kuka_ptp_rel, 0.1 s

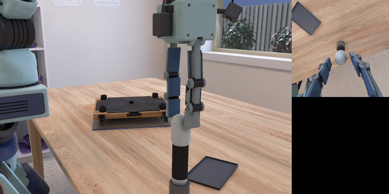R joints 56 31 -13 90 8 61 -64, 253 -481 234, 0 1 -100, -13 -99 -1, 54. Torso joints 355. Base. Camera -43 -867 375, 48 84 -24, 87 -50 -1

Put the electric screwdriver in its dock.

PTP_REL {A1 -0.01, A2 -0.60, A3 -0.09, A4 -1.34, A5 -0.20, A6 1.95, A7 0.17}
